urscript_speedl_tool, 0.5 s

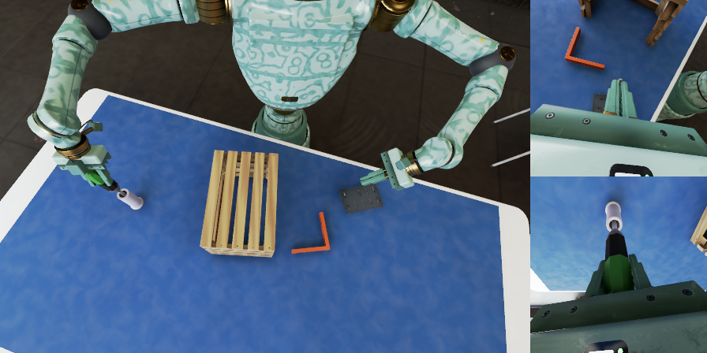R -459 679 277, 1 96 -29, 100 0 3, 34. L 327 721 301, -69 72 -9, -13 -1 99, 2. Base. Camera 910, 2 92 40, 100 -2 0

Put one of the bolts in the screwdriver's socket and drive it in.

speedl(in_tool([-0.044, 0.050, -0.136, -0.04, 0.02, 0.04]), a=5) # right
rq_move(199) # right
speedl(in_tool([0.000, 0.000, 0.000, 0.00, 0.00, 0.00]), a=5) # left
rq_move(254) # left
set_base([0.000, 0.000, 0.000])
